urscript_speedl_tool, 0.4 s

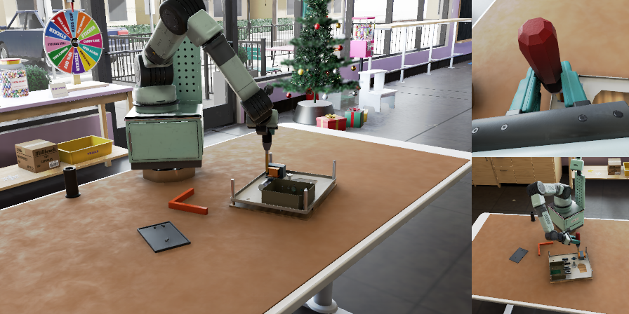R 93 381 1518, 18 55 82, 98 0 -21, 31. Camera 572, -1 30 95, 100 2 0

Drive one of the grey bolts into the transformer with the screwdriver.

speedl(in_tool([-0.010, -0.002, 0.008, 0.00, 0.00, 0.00]), a=5)
rq_move(255)
